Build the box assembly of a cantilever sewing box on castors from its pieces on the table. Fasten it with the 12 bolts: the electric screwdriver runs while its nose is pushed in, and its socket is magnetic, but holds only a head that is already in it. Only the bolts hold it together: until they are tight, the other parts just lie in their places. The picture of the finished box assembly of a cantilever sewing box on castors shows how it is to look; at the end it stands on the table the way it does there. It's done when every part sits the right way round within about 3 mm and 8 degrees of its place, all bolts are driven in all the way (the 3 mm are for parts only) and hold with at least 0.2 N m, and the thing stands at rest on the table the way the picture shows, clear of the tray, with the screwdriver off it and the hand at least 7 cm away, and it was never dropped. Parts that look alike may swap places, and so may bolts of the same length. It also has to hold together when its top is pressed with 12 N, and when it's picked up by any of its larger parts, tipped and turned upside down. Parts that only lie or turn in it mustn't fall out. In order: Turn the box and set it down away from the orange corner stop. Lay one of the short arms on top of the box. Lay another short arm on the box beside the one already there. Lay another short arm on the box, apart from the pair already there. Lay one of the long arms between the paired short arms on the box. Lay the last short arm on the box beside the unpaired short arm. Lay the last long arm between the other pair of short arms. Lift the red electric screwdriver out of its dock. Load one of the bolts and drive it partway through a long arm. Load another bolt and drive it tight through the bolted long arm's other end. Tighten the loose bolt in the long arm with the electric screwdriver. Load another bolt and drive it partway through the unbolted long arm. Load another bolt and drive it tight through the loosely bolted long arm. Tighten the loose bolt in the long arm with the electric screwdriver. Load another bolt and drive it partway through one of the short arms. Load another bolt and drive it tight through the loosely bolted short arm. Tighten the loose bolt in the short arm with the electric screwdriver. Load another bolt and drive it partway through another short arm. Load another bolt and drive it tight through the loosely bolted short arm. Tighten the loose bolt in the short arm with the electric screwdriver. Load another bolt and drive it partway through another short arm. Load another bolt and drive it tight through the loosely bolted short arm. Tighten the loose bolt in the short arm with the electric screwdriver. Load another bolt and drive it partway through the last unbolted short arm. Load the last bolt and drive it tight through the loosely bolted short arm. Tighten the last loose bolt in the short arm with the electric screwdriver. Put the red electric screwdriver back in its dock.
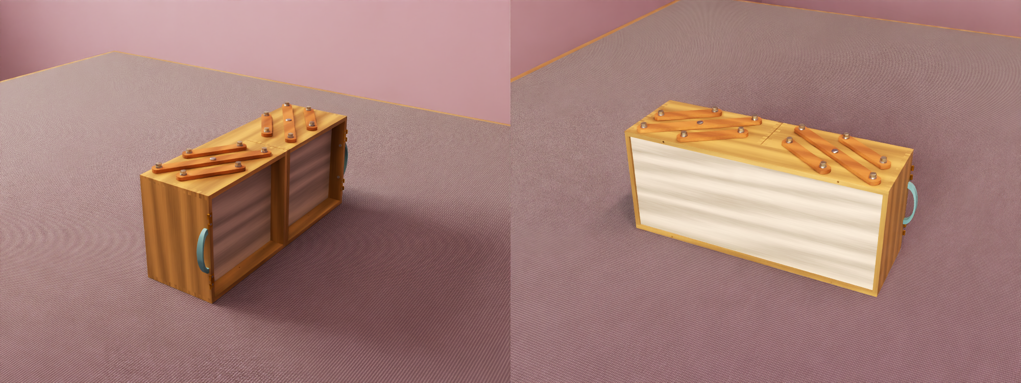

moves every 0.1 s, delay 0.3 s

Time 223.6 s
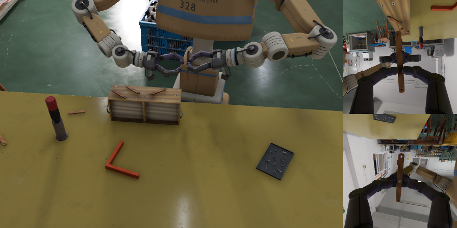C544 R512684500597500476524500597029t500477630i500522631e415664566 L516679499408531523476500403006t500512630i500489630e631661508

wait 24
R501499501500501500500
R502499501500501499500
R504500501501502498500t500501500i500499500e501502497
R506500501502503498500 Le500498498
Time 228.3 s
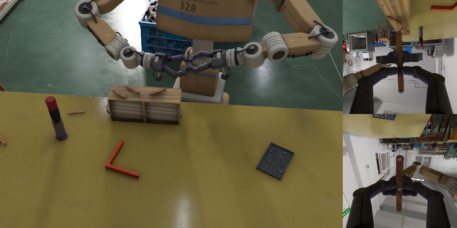C544 R519684498596498472528497596010t500486629i500512629e418666563 L516679499408531523476500403006t500512630i500489630e632660508

hold
Rt500502499
hold
Rt500503499
hold
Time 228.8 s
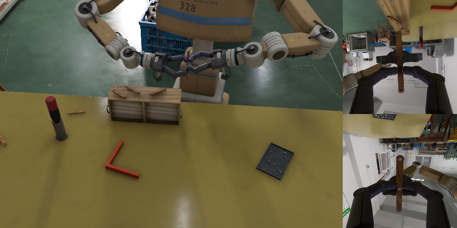C544 R519684498596498472528497596009t500486629i500512629e418666563 L516679499408531523476500403006t500512630i500489630e632660508

hold
hold
Ri500495498
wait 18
Lt500497499i500504498
Lt500499500i500501500
Lt500502500i500498500
hold
hold
Lt500501500i500498500
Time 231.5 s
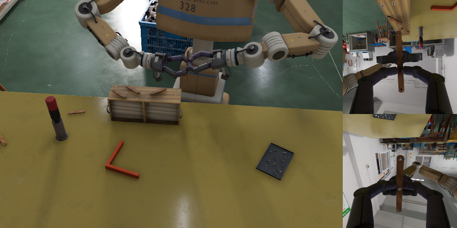C544 R519684498596498472528497596009t500487629i500512630e418666563 L516679499408531523476500403006t500512630i500489630e632660508

Lt500505500i500494501
hold
hold
Li500498500
hold
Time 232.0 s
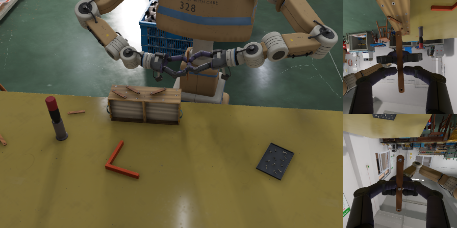C544 R519684498596498472528497596009t500486629i500512630e418666563 L516679499408531523476500403012t500515630i500486630e632660508

hold
L502498501t500502500i500498500
L504498500
R499499501 L509496499t500502500i500497500
R498499502501500501500 L514494498
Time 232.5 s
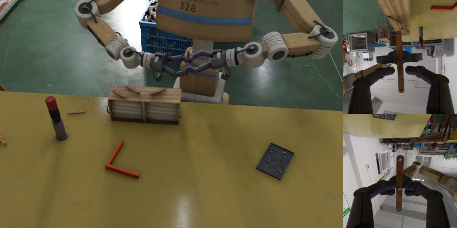C544 R519684498596498472528497596009t500486629i500512630e418666563 L516679499408531523476500403020t500519630i500482631e632660508

R496500503502500503500t500502500 L521492496t500501500
R493501503503501505500 L526490495
R489503503503501507500 L531489494
R487504504504500508500t500503498 L535487493
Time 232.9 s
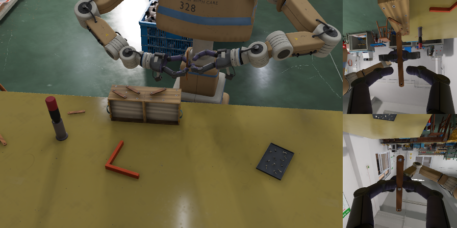C544 R518684498596499472528496596009t500486629i500512630e417666563 L520678498408531523476500403025t500521630i500479631e635659509

R486504504505500509500 L536486492
R485504504506500510500i500496498 L535487492
R485504504506500510500 L528490493
R486504504506500510500 L518492496
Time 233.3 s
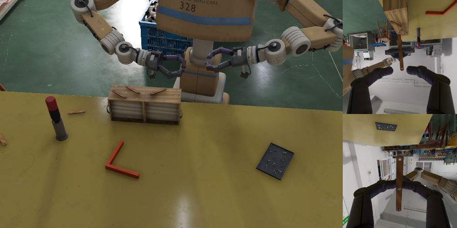C544 R514687499595510471530494595009t500486630i500511630e414662565 L534673495408531523476500403026t500522630i500479631e644656513

R485504504505500510500 L510495498
R484504505505500510500
R485505505506501510500
R486505504506501511500
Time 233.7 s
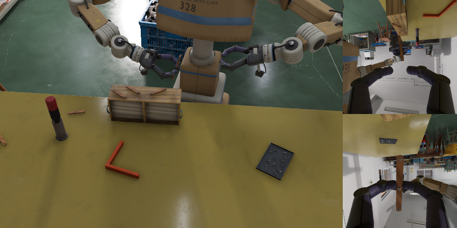C544 R508689501592526472531491595009t500486629i500511630e411655566 L544670492408531523476500403026t500522630i500479631e651652517

R486505503506501511500
R485505504505500510500
R485504504505500510500
R485504504505501510500
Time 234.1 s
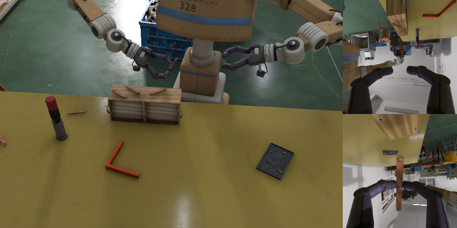C544 R501692502587542474534488593009t500486629i500511630e409649567 L545670492408531523476500403026t500522630i500479631e651652517

R485504504505501510500
R485505505506501510500
R486505505506502511500
R486505504505502511500
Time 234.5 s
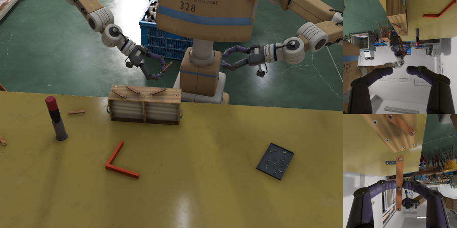C544 R494695503580555476537486592009t500486629i500511630e409643568 L545670492408531523476500403026t500522630i500479631e651652517

R486504503505501510500e505484494
R486504503505501510500 Le499499499
R486504504505502511500
R486505504505502511500
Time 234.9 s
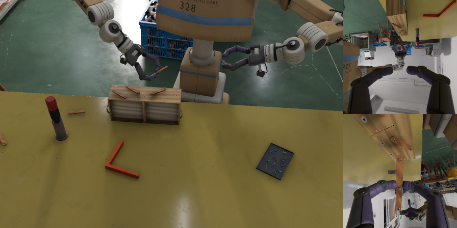C544 R488698504570568479541485590009t500486629i500511630e409638567 L545670492408531523476500403026t500522630i500479631e651652517

R486506504505502511500
R486506503504502510500
R486506504504502511500
R486506504505502511500
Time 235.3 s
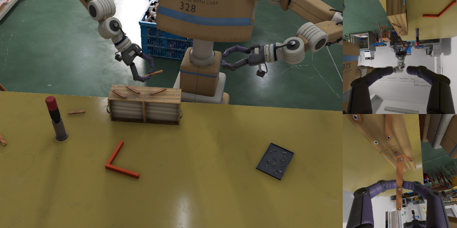C544 R482701505559579482546485588009t500486629i500511630e411632565 L545670492408531523476500403026t500522630i500479631e651652517

R486505504505502511500
R486505504504502510500
R486505504504502510500
R486505504504502511500
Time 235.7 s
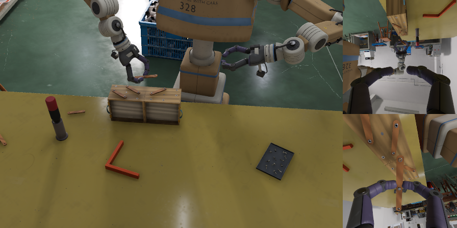C544 R475704506545588486551487585009t500486629i500511630e414628563 L545670492408531523476500403026t500522630i500479631e651652517

R486505504504502511500
R486505504504502511500
R486506504504502510500
R486507504504502511500
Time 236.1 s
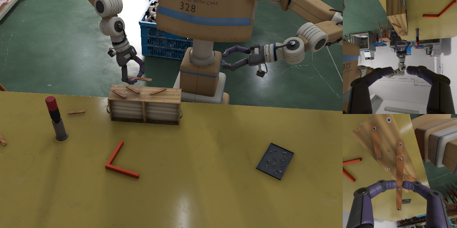C544 R469707508532594490555490583009t500486629i500511630e417625560 L545670492408531523476500403026t500522630i500479631e651652517

R485507504504503511500
R485506504504503511500
R487506504503502510500
R489506504503502509500
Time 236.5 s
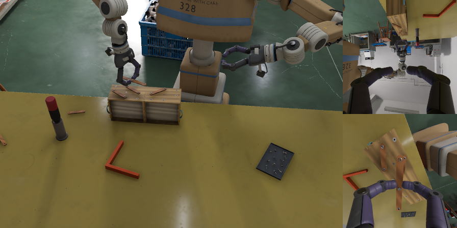C544 R462710509517598495558494581009t500486629i500511630e422623556 L545670492408531523476500403026t500522630i500479631e651652517

R491507503502502507500
R494508502501501505500
R496507502
R498504502
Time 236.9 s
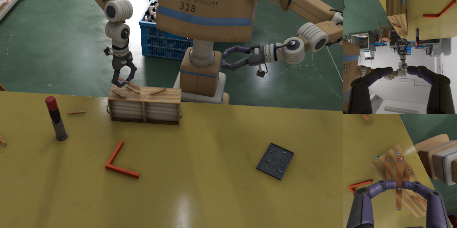C544 R456714510503600499562499579009t500486629i500511630e426622553 L545670492408531523476500403026t500522630i500479631e651652517

R500502502
hold
hold
hold
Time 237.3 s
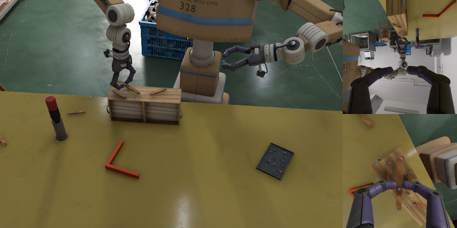C544 R455716510500600500562500578009t500486629i500511630e428623551 L545670492408531523476500403026t500522630i500479631e651652517

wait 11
Ri500496499
hold
hold
Ri500496498
hold
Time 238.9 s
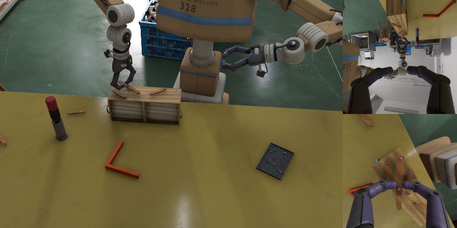C544 R455717510500600500562500578009t500486629i500511630e428623551 L545670492408531523476500403026t500522630i500479631e651652517

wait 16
Ri500495497
hold
hold
Ri500496498
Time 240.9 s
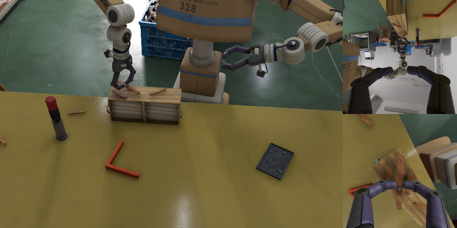C544 R455717510500600500562500578009t500486629i500512630e428623551 L545670492408531523476500403026t500522630i500479631e651652517

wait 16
R499500501
R499502501
R499504501
R499507502
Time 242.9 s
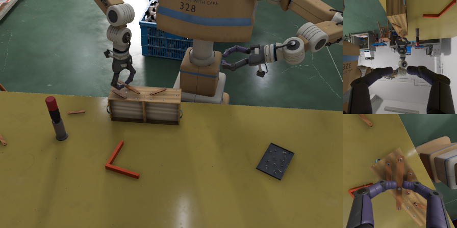C544 R455717510500600500562500578009t500486629i500511630e428623551 L545670492408531523476500403026t500522630i500479631e651652517

R499509502499500499500
R499509501
R499508501
R500506501
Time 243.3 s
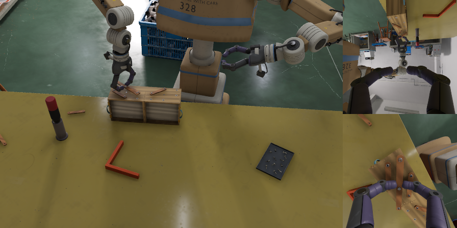C544 R455719510500600500562500578009t500486629i500511630e427625551 L545670492408531523476500403026t500522630i500479631e651652517

R500503501
R500501501
hold
hold
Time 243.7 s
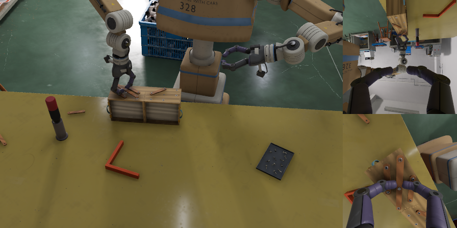C544 R455723510501600499562500578009t500486629i500511630e427627551 L545670492408531523476500403026t500522630i500479631e651652517

Rt500501500i500498499
Rt500500501i500499500
Rt500498500i500502500
hold
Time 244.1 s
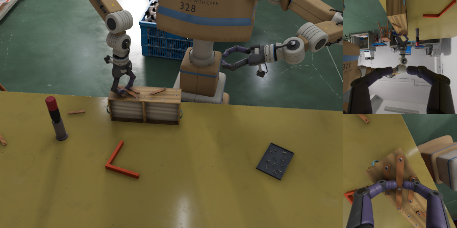C544 R455723510501600499562500578009t500486629i500511630e427628550 L545670492408531523476500403026t500522630i500479631e651652517

hold
R499499501t500498500i500501500
R499498502t500497500i500502500
R499495502t500497500
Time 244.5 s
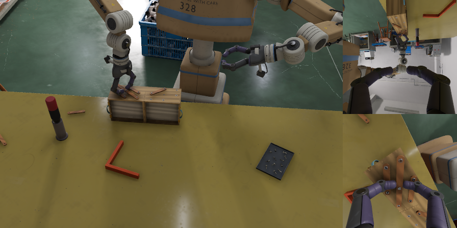C544 R455723510501600499562500578012t500485629i500513630e427628550 L545670492408531523476500403026t500522630i500479631e651652517

R501491502500500499500t500497500i500504500
R502487504499499498500
R504481509498496496500t500497501i500506501
R508476516497492494500t500497501
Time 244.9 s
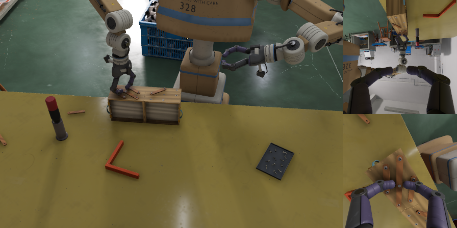C544 R455722510501600499562500578017t500482629i500515630e427627551 L545670492408531523476500403026t500522630i500479631e651652517

R513476524496489491500t500496500i500505500e480488523
R517482532495486489500t500497500
R519491536494485488500
R517502533494486489500i500501500
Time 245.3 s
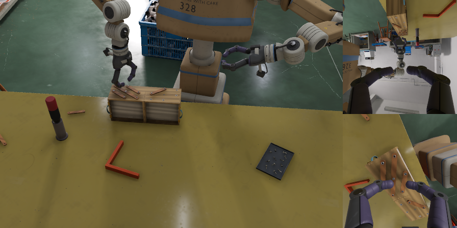C544 R457714514508600496556499583025t500479630i500520631e422624556 L545670492408531523476500403026t500522630i500479631e651652517

R514507527495489491500
R509509519497492494500
R505506511498495496500
R502502505499498498500
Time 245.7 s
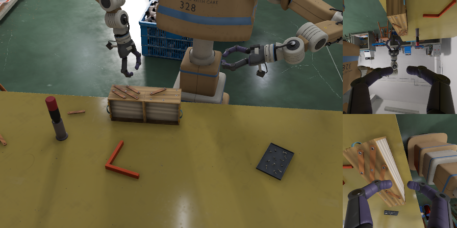C544 R465712528524597490538500593030t500476630i500523630e411624567 L545670492408531523476500403026t500522630i500479631e651651517

hold
hold
hold
hold
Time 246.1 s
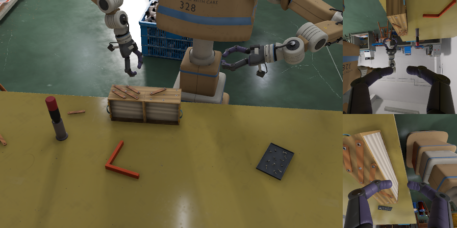C544 R467714531529595489533501595030t500476630i500523630e408628572 L545670492408531523476500403026t500522630i500479631e651651517

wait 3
B501494505
B502480515
B505465525
B507455533
B507451536
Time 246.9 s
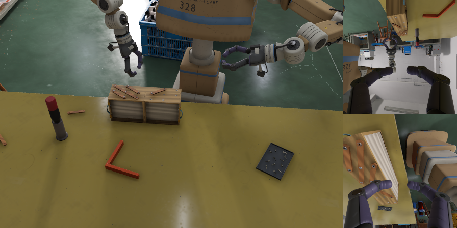C544 R466714531529595490532500595030t500476630i500523630e407628571 L545670492408531522477500403026t500522630i500479631e651651518

B506457531
R504498501 B504469523
B502485511
B500486510
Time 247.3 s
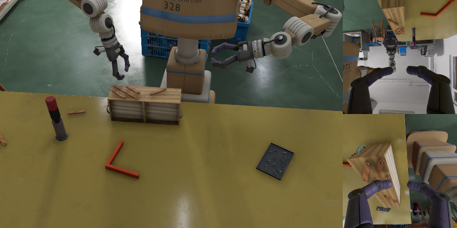C544 R453715526530595493523500597030t500476630i500523630e393628562 L534670495406532514486500401026t500522630i500479631e640651529

B500475518
B500461528
B500453533
B500452533
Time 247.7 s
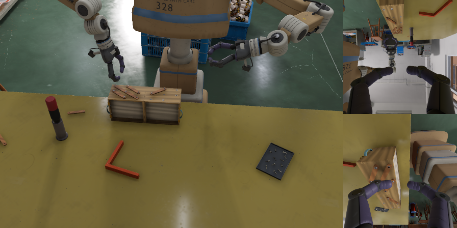C544 R450714523530595494518501598030t500476630i500523630e385628555 L533670496405531509490500400026t500522630i500479631e634651536

B500460528
B500476518
B500488509
B498484511
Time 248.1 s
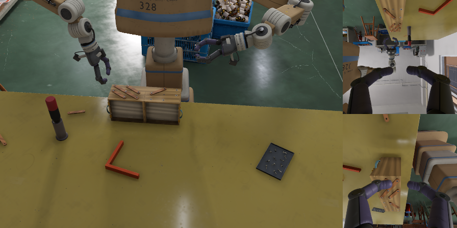C544 R436715519531595497510500600030t500476630i500523630e371628546 L520670500405532501499500400026t500522630i500479631e621651548

B496471521
B495458531
B494452535
B494455532
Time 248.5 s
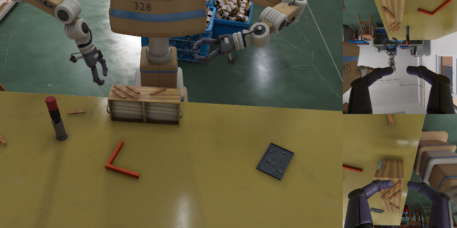C544 R434714517530595498505500600030t500476630i500523630e366628541 L520670501405531497503501400026t500522630i500479631e615651554

B495464526
B497479515
B498488509
B496483512
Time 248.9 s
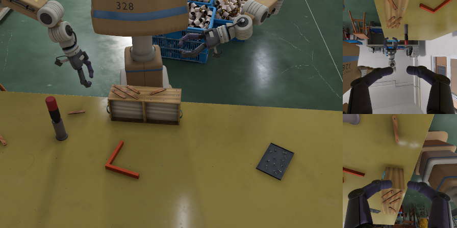C544 R420715515531595501496500600030t500476630i500523630e353628532 L507669507406532488513500401026t500522630i500479631e600651567

B492470521
B489459529
B488454533
B489457531
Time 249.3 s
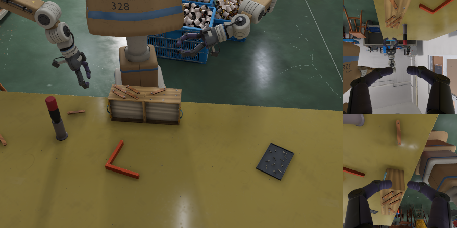C544 R419714513530595502492500600030t500476630i500523630e348628527 L506670509406531484517501401026t500522630i500479631e593651574

B491466525
B494479515
hold
hold
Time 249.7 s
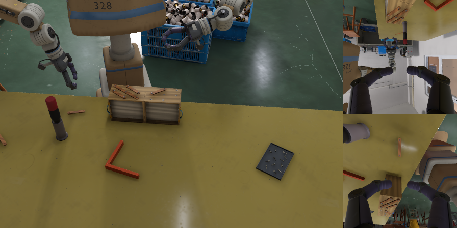C544 R406715512531595505483501599030t500476630i500523630e336628520 L493669515408532476525500403026t500522630i500479631e577651587

hold
hold
hold
hold
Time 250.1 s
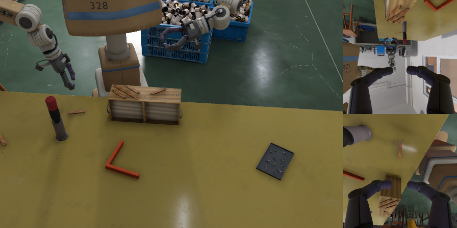C544 R405715511530595505482500598030t500476630i500523630e334628517 L492670516408531474527501404026t500522630i500479631e572651591

hold
hold
hold
hold
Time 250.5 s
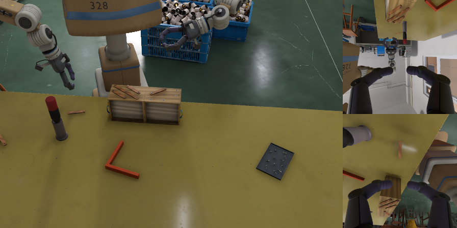C544 R405715511530595505482500598030t500476630i500523630e333628517 L492670516408531475527500404026t500522630i500479631e572651590

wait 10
R499500501
R499505501
R499512500
R499522500
R499531499
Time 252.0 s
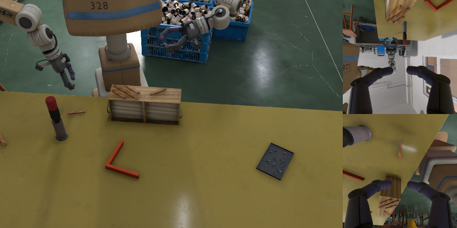C544 R405715511530595505482500598030t500476630i500523630e333628517 L492670516408531475527500404026t500522630i500479631e572651590

R500539499
R500543499
R499542499
R498540500e509523496
